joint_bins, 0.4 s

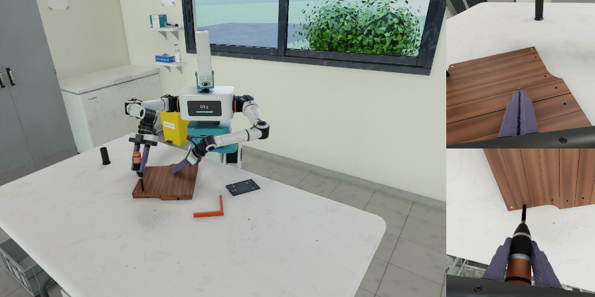R joints 104 26 -92 67 -107 80 -123, 699 -216 163, 52 -14 -84, 26 97 0, 36. L joints 80 22 -86 83 -68 48 -42, 503 -110 47, -1 -77 -64, -100 1 1, 2. Torso joints 202. Base. Camera 1914 384 875, -89 -14 -44, -14 99 -4

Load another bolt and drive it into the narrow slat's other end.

147 132 139 144 143 147 116 0 131 129 131 129 131 131 129 0 128 128 128 128
